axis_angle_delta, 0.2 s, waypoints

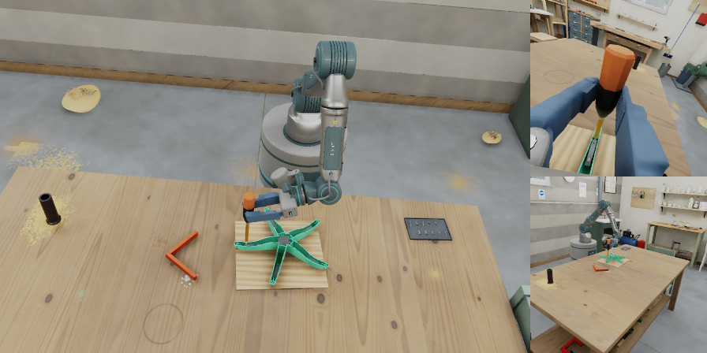R 532 -184 197, 17 -95 -25, -99 -17 0, 31. Base. Camera 1503 -129 1283, -71 -1 -70, -6 100 6

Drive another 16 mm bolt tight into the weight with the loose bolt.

position: 0.0 0.3 0.0; rotation: -0.28 -0.96 -0.08 0.1; gripper: 2.2
base: 0.0 0.0 0.0
